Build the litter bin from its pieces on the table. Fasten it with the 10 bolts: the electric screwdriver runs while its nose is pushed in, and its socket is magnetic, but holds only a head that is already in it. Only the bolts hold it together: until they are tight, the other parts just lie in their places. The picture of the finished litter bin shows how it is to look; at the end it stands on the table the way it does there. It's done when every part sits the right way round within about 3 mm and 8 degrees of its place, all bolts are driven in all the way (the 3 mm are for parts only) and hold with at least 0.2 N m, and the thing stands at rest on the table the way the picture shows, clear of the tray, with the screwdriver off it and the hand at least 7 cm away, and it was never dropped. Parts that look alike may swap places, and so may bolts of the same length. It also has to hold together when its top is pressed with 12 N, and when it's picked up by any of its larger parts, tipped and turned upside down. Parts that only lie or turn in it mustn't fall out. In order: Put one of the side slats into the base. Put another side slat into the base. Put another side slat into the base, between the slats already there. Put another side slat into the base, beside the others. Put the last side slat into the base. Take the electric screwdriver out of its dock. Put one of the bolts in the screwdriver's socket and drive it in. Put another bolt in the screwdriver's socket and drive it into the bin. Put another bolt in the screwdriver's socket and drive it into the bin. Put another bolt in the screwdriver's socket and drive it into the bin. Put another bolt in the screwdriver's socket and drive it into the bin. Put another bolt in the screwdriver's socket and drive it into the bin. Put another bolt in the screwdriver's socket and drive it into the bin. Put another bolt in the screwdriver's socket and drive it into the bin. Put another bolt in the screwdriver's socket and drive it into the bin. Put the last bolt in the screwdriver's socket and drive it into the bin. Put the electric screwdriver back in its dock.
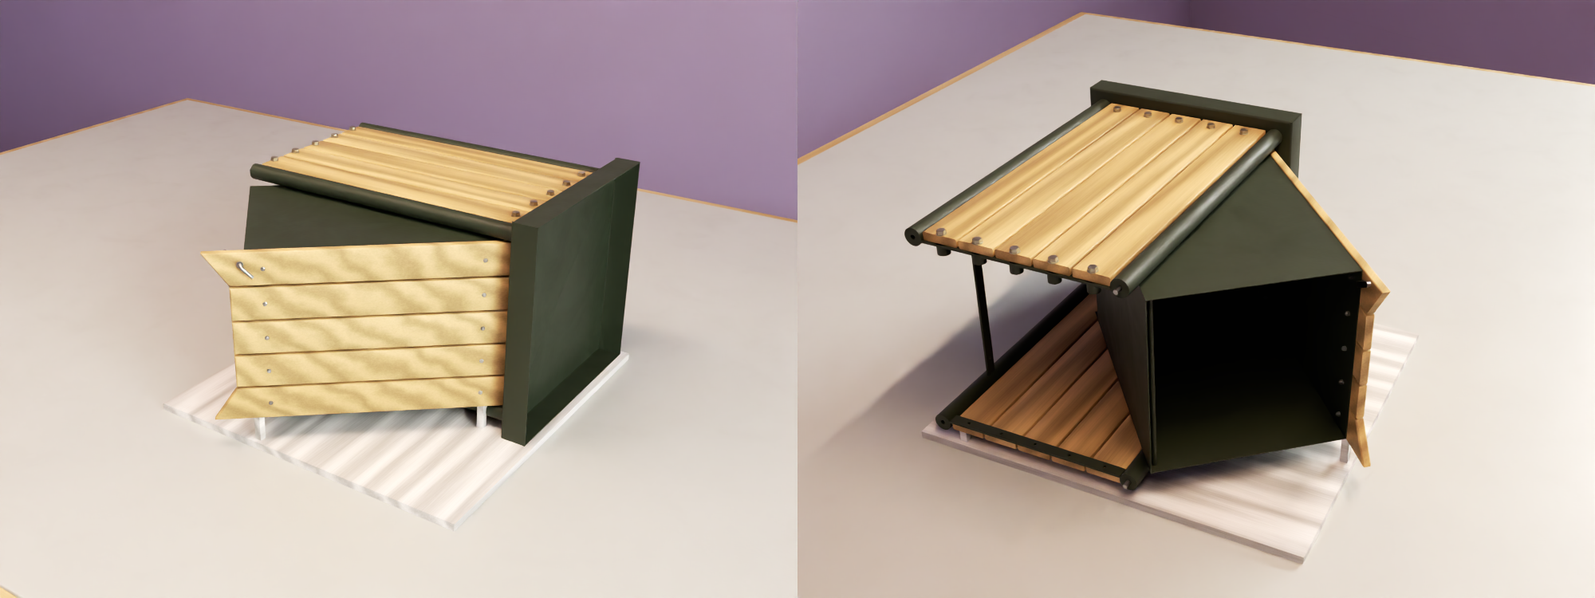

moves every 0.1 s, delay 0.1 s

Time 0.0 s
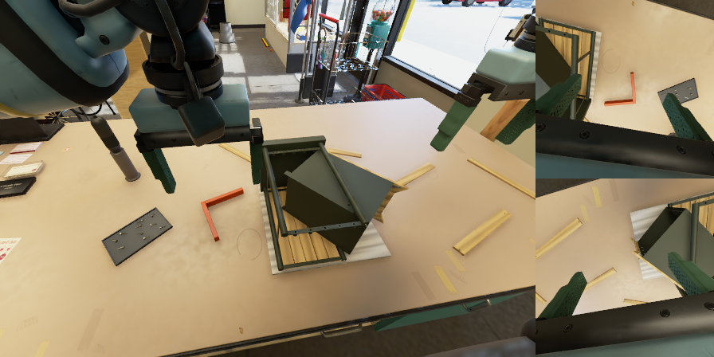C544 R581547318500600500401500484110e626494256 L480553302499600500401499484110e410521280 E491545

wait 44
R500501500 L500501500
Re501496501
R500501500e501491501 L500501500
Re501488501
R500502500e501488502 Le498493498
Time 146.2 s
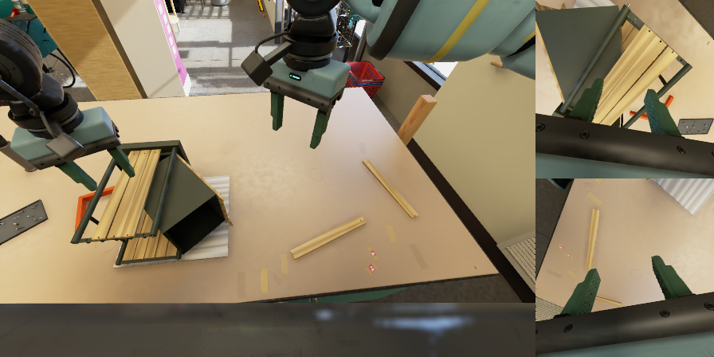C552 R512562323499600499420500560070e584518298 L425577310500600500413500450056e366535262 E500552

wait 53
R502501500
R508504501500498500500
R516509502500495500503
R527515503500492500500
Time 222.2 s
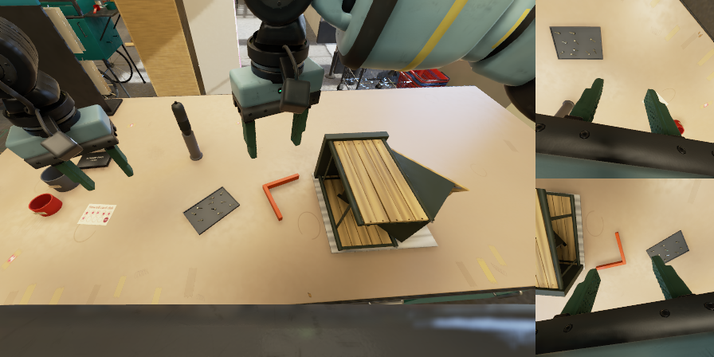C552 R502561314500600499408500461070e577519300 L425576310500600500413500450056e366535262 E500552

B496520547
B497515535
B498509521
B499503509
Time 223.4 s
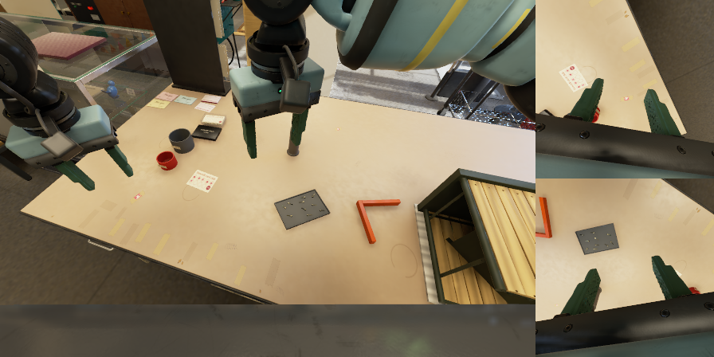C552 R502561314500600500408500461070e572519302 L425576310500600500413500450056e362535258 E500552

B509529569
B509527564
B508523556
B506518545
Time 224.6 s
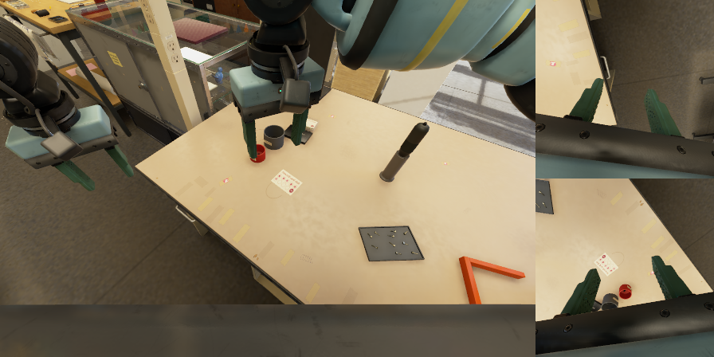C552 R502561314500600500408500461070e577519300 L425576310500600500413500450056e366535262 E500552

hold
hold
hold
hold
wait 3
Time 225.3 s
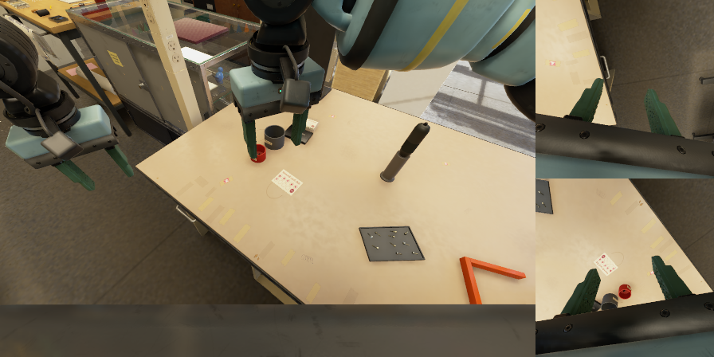C552 R502561314500600500408500461070e577519300 L425576310500600500413500450056e366535262 E500552

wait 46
R504501501500501500500
R509502503500503500500
R519503508500507500500
R531504513500510500500
R539506516500513500500
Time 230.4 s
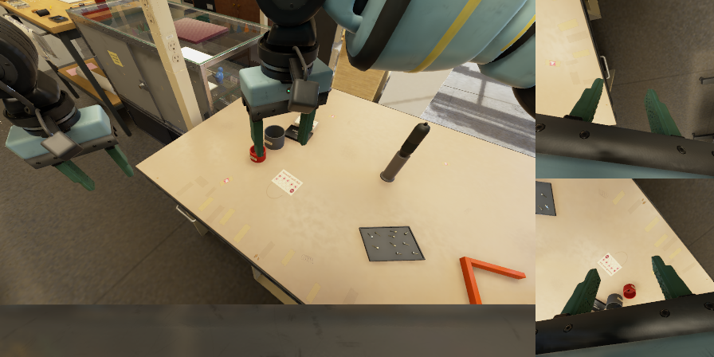C552 R507562316500600500406500466070e581520299 L425576310500600500413500450056e366535262 E500552

R541508516500515500500
R541509518500515500500e531505489
R541508521500515500500
R540508521500515500500
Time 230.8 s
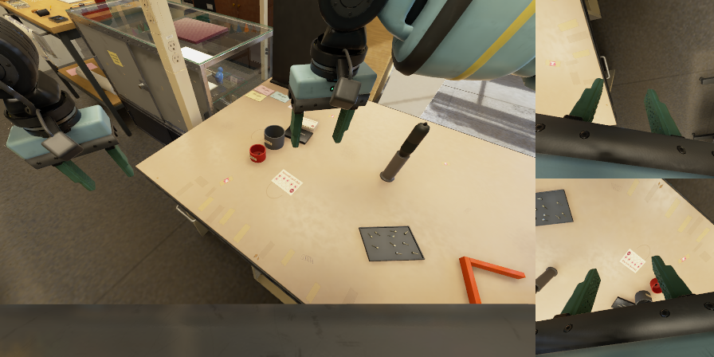C552 R524566324500600500401500487070e595524296 L425577310500600500413500450056e366535262 E500552

R540510518500515499500
R539506518500515500500
R540505520500515500500
R542506520500516500500
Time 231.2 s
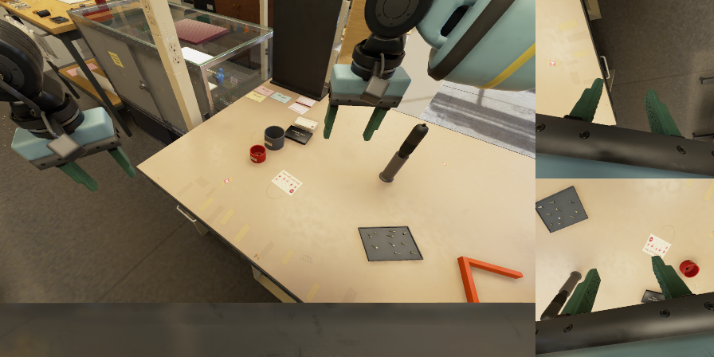C552 R541570333500600499400500510070e605528291 L425578310500600500413500450056e366536262 E500552

R544508519500516500500e519503488
R545509519500515499500
R545507519501515499500
R544505519501515500500
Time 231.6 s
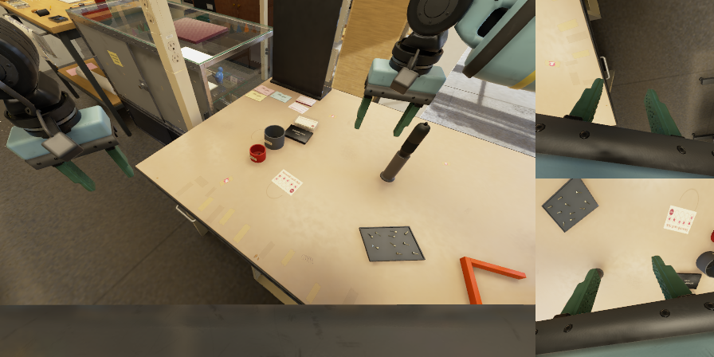C552 R560572341500600499406500533070e613528286 L425576309500600499413499450056e366535262 E500552

R544509517500515500500
R544509518500515499500e507502494
R544508520500515499500
R542507520501514500500
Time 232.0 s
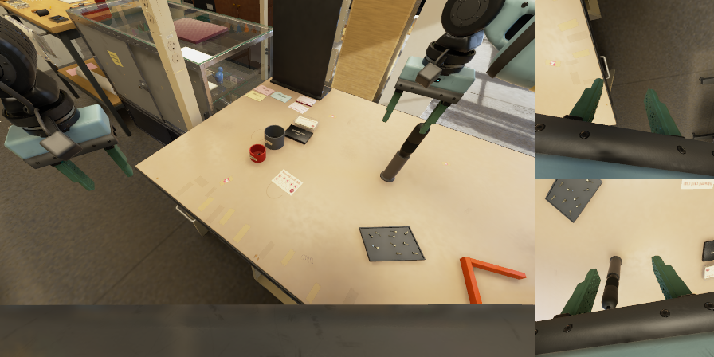C552 R582575351500600499417500556070e617531283 L425576309500600500413500450056e366535262 E500552

R538507516501514500500
R529506512500511500500
R518504508500507500500
R509502504500504499500
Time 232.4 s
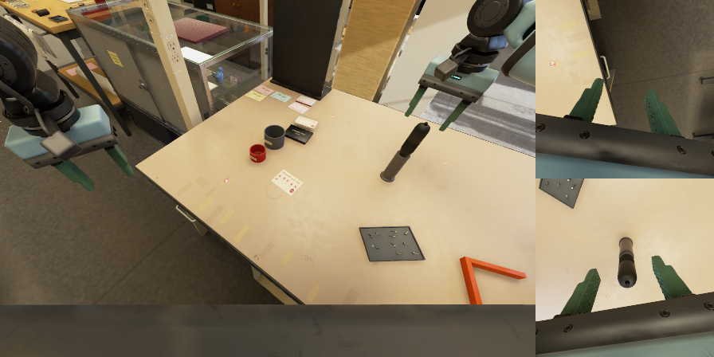C552 R596578357499600499428500570070e617532283 L425576310500600500413500450056e366535262 E500552

hold
hold
hold
hold
hold
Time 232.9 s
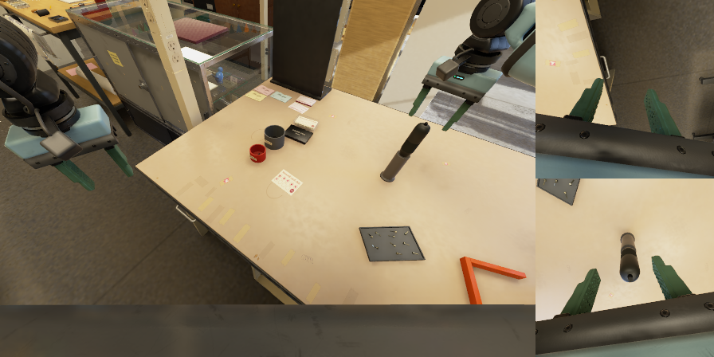C552 R599578358500600499431500572070e617532284 L425576310500600500413500450056e366535262 E500552

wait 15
R501501501500500500496
R503503504
R507507507500500500489
R511513511
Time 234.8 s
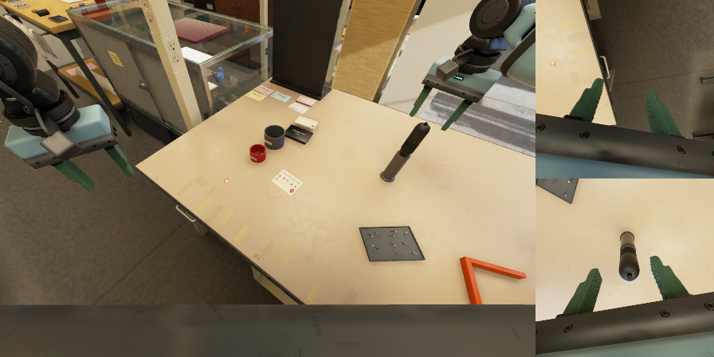C552 R600580360500600499431500572056e616533285 L425576310500600500413500450056e366535262 E500552

R513519512
R509523509
R504525504e499508501
R501526501
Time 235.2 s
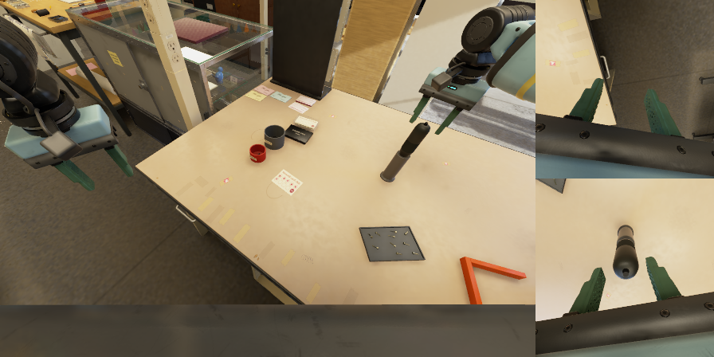C552 R604588363500600499431500572056e613536287 L425576309500600500413500450056e366535262 E500552

R501525500
R500525500
R499525500
R498519500
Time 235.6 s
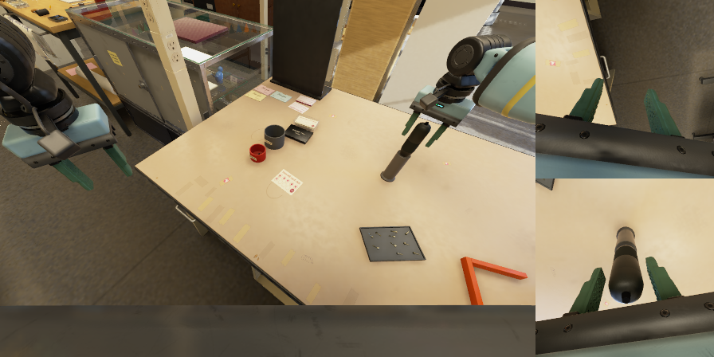C552 R604599363500600499431501572056e613540287 L425575309500600500413500450056e366535262 E500552

R499512500
hold
R500501500
R500500500501500500472
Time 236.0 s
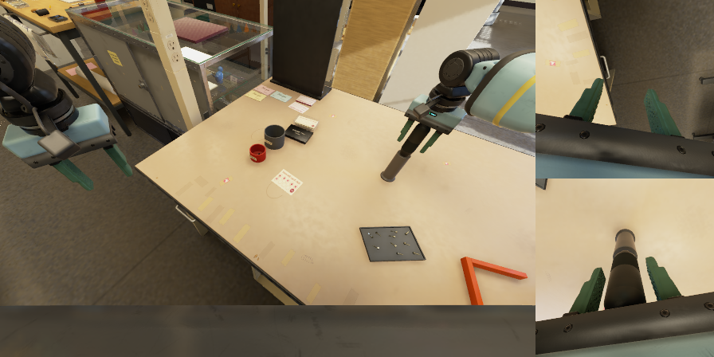C552 R604603363500600499431500572056e613543287 L425576309500600500413500450056e366535262 E500552

R500500500
hold
hold
R500500500499500500490
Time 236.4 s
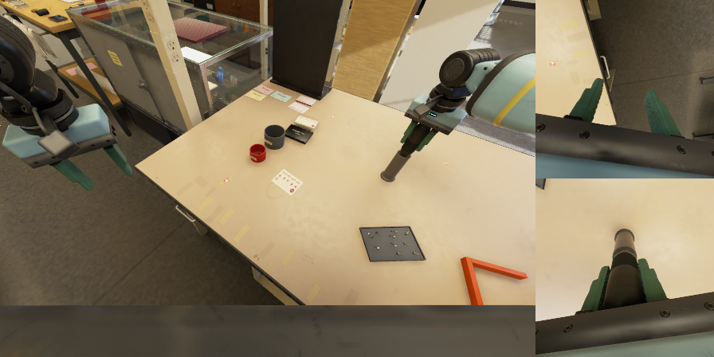C552 R604603363500600500431500572036e614543287 L425576309500600500413500450056e366535262 E500552

R500500500499500500490
hold
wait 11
R500498500
R500493499
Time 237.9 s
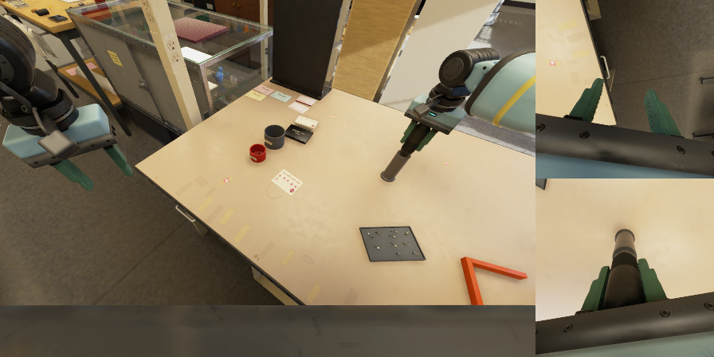C552 R604603363500600499431500572036e613543287 L425576309500600500413500450056e366535262 E500552

R500485499
R499474500
R499466500e499483500
R499462501
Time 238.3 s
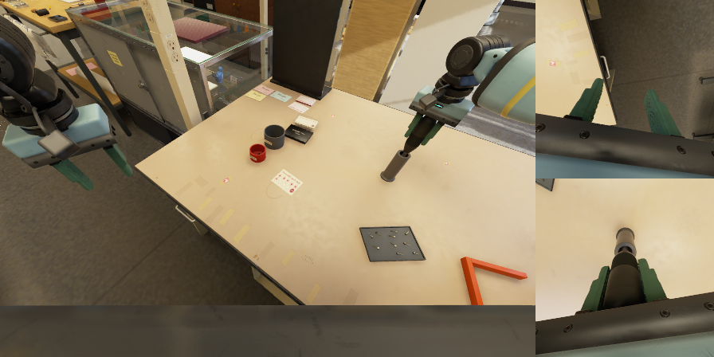C552 R603596363500600499431500572036e613541287 L425576309500600500413500450056e366535262 E500552

R499462501
R499464501
R499461501
R495463498500498500500
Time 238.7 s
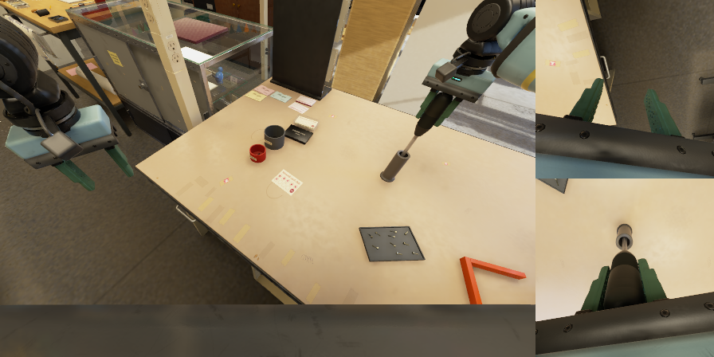C552 R603578364500600499431500572036e611532288 L425576310500600500413500450056e366535262 E500552

R487468495500496500500e499483498
R474477492500492500500 Le500500500
R463484489500489500500
R456485489501487501500
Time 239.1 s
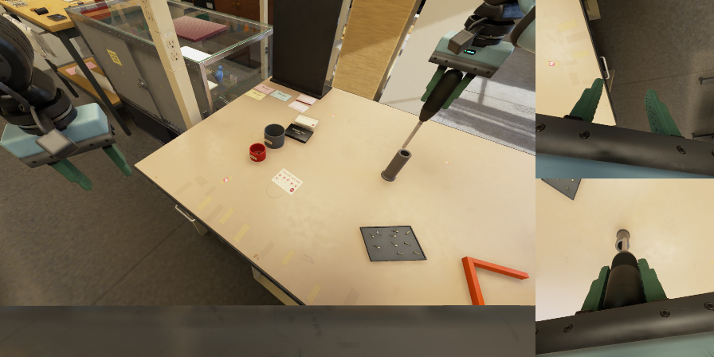C552 R593566360500600500423500564036e611525286 L425575310500600500413500450056e366535261 E500552

R455494487499487500500
R454489487500487500500
R454488486500487500500
R455488486500487501500
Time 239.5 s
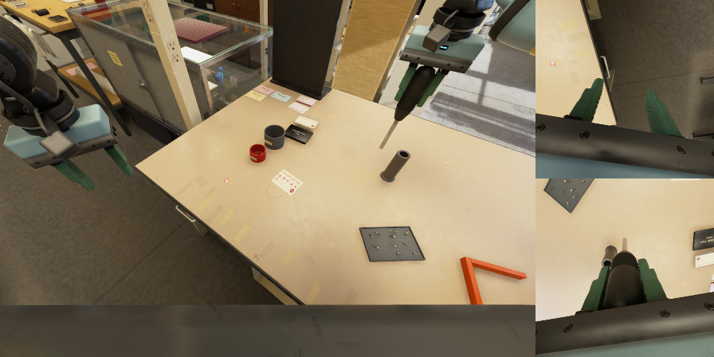C552 R573563354500600500412500547036e609524288 L425576309500600500413500450056e366535262 E500552

R456488487500487501500
R457489487500487500500
R457489487499487500500
R456488486500487500500
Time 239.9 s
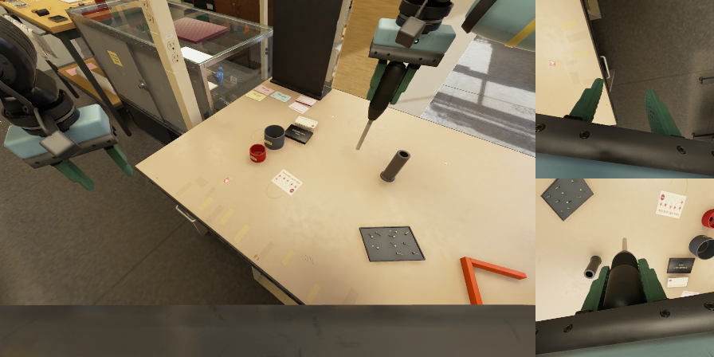C552 R554558348500600500404500529036e602522291 L425576309500600500413500450056e366535262 E500552

R456488486500487500500e480490508
R455489486500487500500
R454490487500487500500
R455491487500487500500
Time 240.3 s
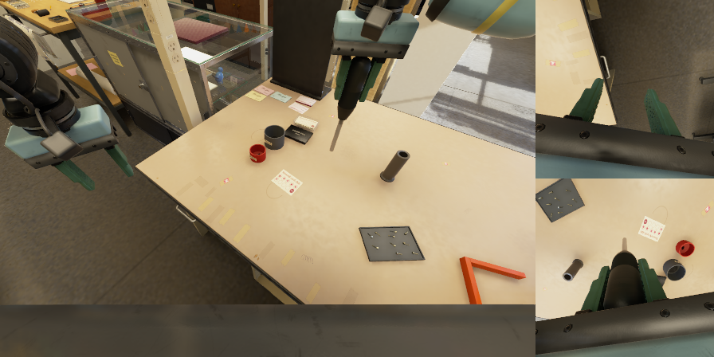C552 R536554343500600500401500512036e595519294 L425576310500600500413500450056e366535262 E500552

R457490487500487501500e472492507
R459489487500488501500 Le500500500
R464490488500489500500
R473489492501492500500
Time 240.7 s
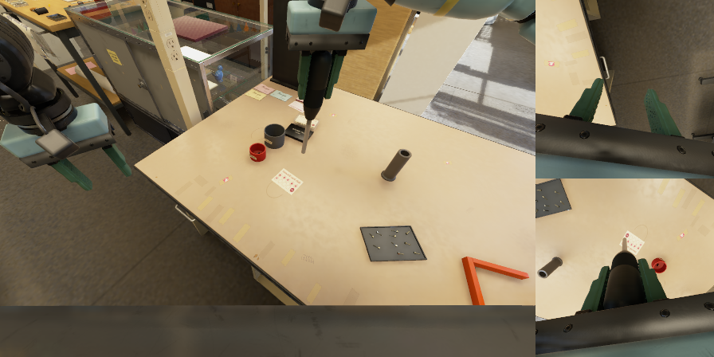C552 R518549337500600500400500492036e583516297 L425575309500600500413500450056e366536262 E500552

R484500496499496500500
R493497499500498500500
R499498499500499500500
hold
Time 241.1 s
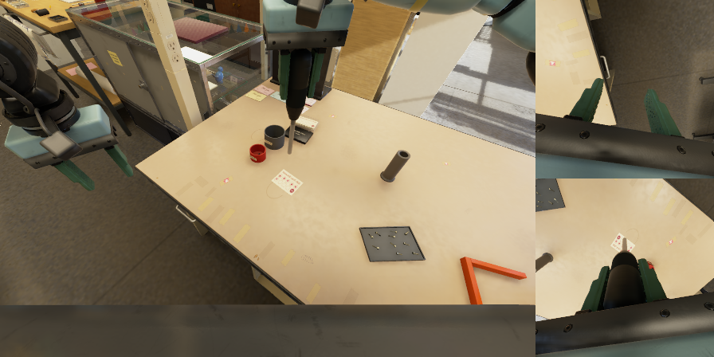C552 R512549335500600500401500486036e576514298 L425576309500600500413500450056e366535261 E500552

hold
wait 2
B499498496
B497493484
B493487468
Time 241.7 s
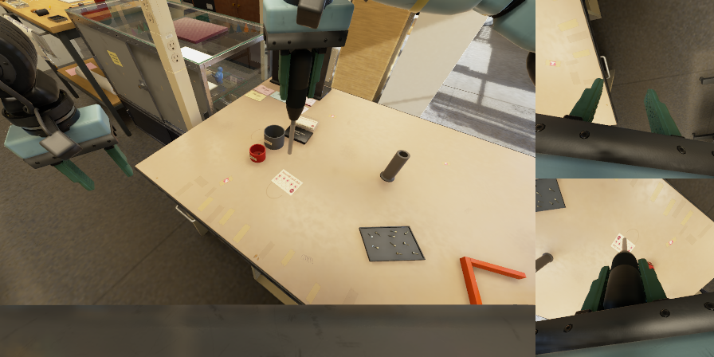C552 R512549335500600500401500486036e579514297 L425576309500600500413500450056e367535263 E500552

B489481453
B487476442
B485473435
B484473433
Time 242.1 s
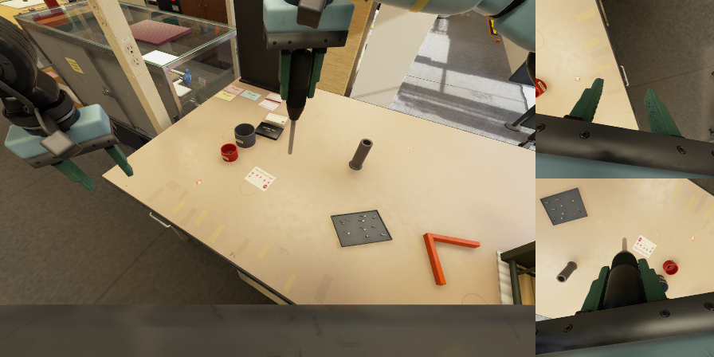C552 R512549335500600500401500486036e577514298 L425576310500600500413500450056e366535262 E500552

B485474436
B487477444
B490482455
B494488469
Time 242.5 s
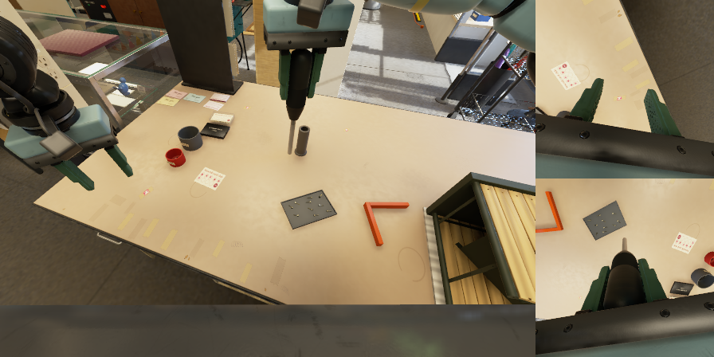C552 R512549335500600500401500486036e576514298 L425576309500600500413499450056e365535262 E500552

B497494485
B499496491
B500491482
B499483466
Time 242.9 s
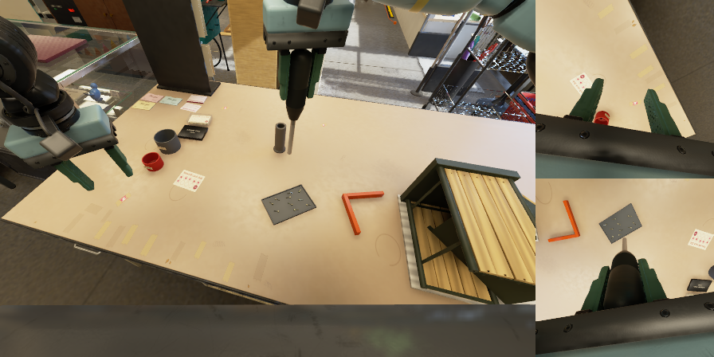C552 R512549335500600500401500486036e579514297 L425576310500600500413500450056e368535263 E500552

B497476451
B496471441
B496469436
B496469436
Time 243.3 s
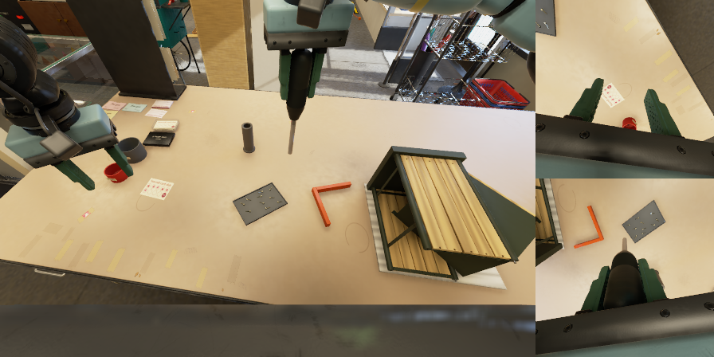C552 R512549335500600500401500486036e576514298 L425576309500600500413500450056e366535261 E500552

B496471440
B497474448
B498480459
B499487474
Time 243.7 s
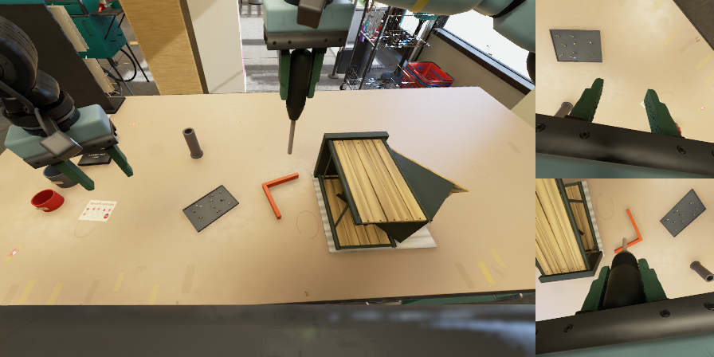C552 R512549335500600500401500486036e578514297 L425576309499600500413499450056e367535263 E500552

B500495489
hold
hold
hold
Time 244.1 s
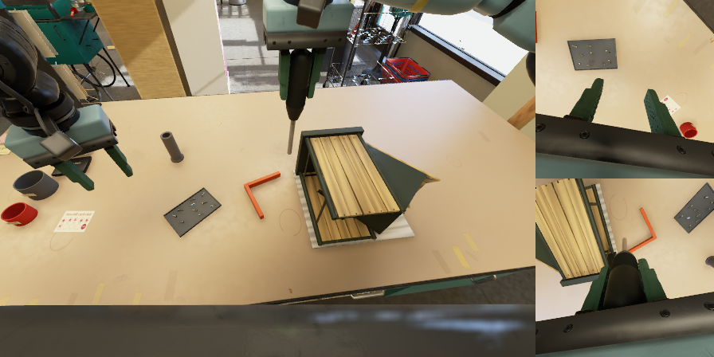C552 R512549335500600500401500486036e576514298 L425576309500600500413499450056e366535262 E500552

hold
hold
hold
hold
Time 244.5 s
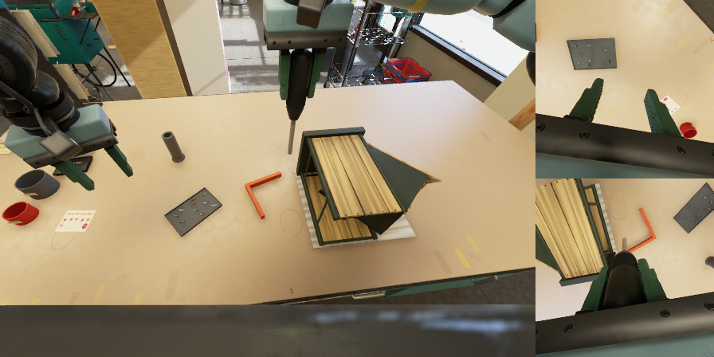C552 R512549335500600500401500486036e576514298 L425576309500600500413500450056e366535262 E500552

hold
hold
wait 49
L501503501500500500504
L504508503
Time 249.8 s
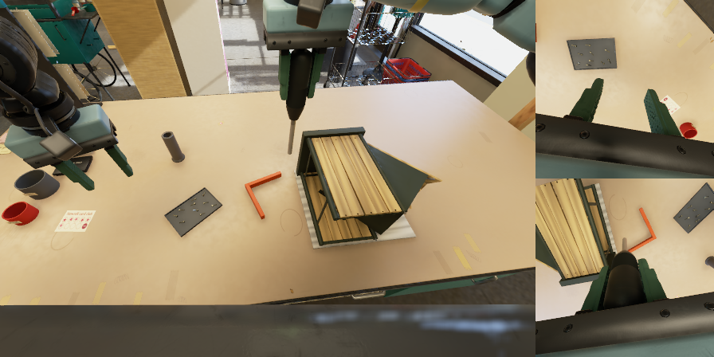C552 R512549335500600500401500486036e577514298 L425576310500600500413500450056e366535262 E500552

L509518506500501500511
L516530509
L520538511500501500512
L521541512500501500500
